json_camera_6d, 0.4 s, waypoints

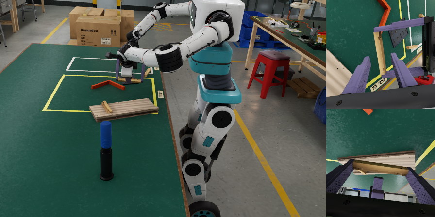R -177 -155 1633, -5 95 -30, 100 7 4, 119. L -174 -166 1585, -6 30 95, 5 -95 30, 48. Base. Camera 724, 7 -89 -46
{"right": {"position": [-0.177, -0.155, 1.633], "rotation": [-0.054, 0.301, 0.952, 0.997, 0.065, 0.036], "gripper": 0.119}, "left": {"position": [-0.174, -0.166, 1.585], "rotation": [-0.997, -0.065, -0.039, 0.051, -0.952, 0.302], "gripper": 0.048}, "base": [0.000, 0.000, 0.000]}

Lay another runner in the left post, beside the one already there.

{"right": {"position": [-0.177, -0.156, 1.634], "rotation": [-0.054, 0.301, 0.952, 0.997, 0.065, 0.036], "gripper": 0.109}, "left": {"position": [-0.178, -0.153, 1.628], "rotation": [-0.996, -0.069, -0.048, 0.051, -0.950, 0.309], "gripper": 0.048}, "base": [0.000, 0.000, 0.000]}
